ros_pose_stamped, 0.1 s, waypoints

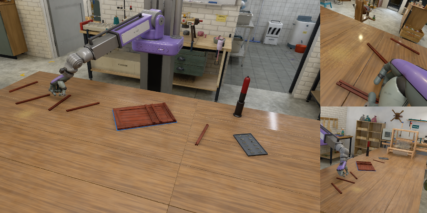R 710 -332 41, 34 12 -93, 0 -99 -13, 6, tips 18 30 104, 18 65 105, 7 37 87, -8 31 78, -18 33 70. Base. Camera 1607 496 663, -83 -21 -52, -27 96 5
pose: {position: {x: 0.7101, y: -0.3325, z: 0.0410}, orientation: {x: -0.983, y: 0.013, z: -0.174, w: 0.064}}
gripper: {position: 0.0060}
thumb: {thumb_x: 0.0177, thumb_y: 0.0300, thumb_z: 0.1036}
index: {index_x: 0.0178, index_y: 0.0654, index_z: 0.1053}
middle: {middle_x: 0.0067, middle_y: 0.0366, middle_z: 0.0865}
ring: {ring_x: -0.0083, ring_y: 0.0309, ring_z: 0.0782}
little: {little_x: -0.0183, little_y: 0.0325, little_z: 0.0703}
base: {forward: 0.0000, left: 0.0000, turn_left: 0.000}

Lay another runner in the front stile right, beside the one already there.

pose: {position: {x: 0.7101, y: -0.3325, z: 0.0370}, orientation: {x: -0.983, y: 0.014, z: -0.173, w: 0.063}}
gripper: {position: 0.0058}
thumb: {thumb_x: 0.0178, thumb_y: 0.0297, thumb_z: 0.1032}
index: {index_x: 0.0181, index_y: 0.0654, index_z: 0.1049}
middle: {middle_x: 0.0067, middle_y: 0.0368, middle_z: 0.0868}
little: {little_x: -0.0178, little_y: 0.0325, little_z: 0.0696}
